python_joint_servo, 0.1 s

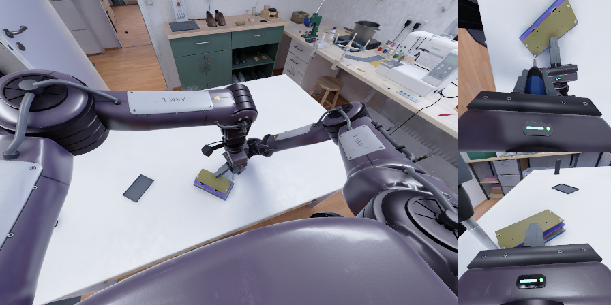R joints 75 41 -130 76 13 60 -124, 446 -81 46, -24 92 -29, 97 26 1, 0. L joints 104 -12 -105 81 -73 16 94, 399 -140 159, -1 -1 -100, 100 0 -1, 28. Torso joints 709. Base. Camera 125 -28 650, 56 -19 -81, -33 -95 0
right.servo_j([1.313, 0.712, -2.266, 1.327, 0.231, 1.046, -2.168])
right.gripper.move(0.000)
left.servo_j([1.809, -0.213, -1.840, 1.410, -1.282, 0.288, 1.639])
left.gripper.move(0.028)
torso.move(0.709)
base.move(0.000, 0.000, 0.000)

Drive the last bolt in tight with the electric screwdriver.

right.servo_j([1.307, 0.705, -2.273, 1.318, 0.226, 1.037, -2.171])
right.gripper.move(0.004)
left.servo_j([1.811, -0.216, -1.857, 1.412, -1.262, 0.291, 1.646])
left.gripper.move(0.000)
torso.move(0.711)
